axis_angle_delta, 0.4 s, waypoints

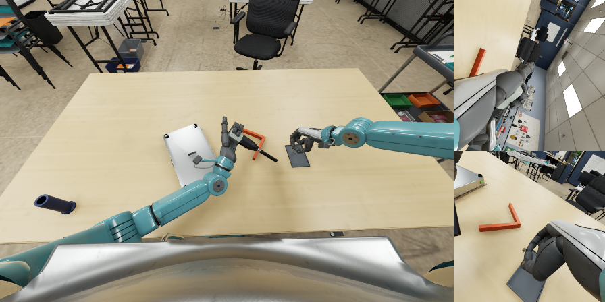R 477 -280 829, -14 29 -95, 96 26 -7, 0, tips 18 38 105, 19 51 108, 7 45 62. L 484 -60 990, 38 -48 79, -86 13 49, 0, tips 66 -94 80, 21 -40 76, 5 -37 73. Base. Head -1 58. Camera 130 -2 1369, 53 -1 -85, -2 -100 0

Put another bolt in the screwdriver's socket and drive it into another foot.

right position: -5.8 4.1 0.9; rotation: 0.46 0.36 -0.81 28.2; gripper: 0.0; thumb: 0.1 0.8 -0.5; index: 0.2 -0.8 -0.5; middle: 0.0 0.0 0.0
left position: 0.0 0.0 0.1; rotation: -0.54 0.84 0.02 0.2; thumb: -0.2 -0.1 0.0; index: 0.1 -0.2 -0.6; middle: 0.0 -0.3 -0.6
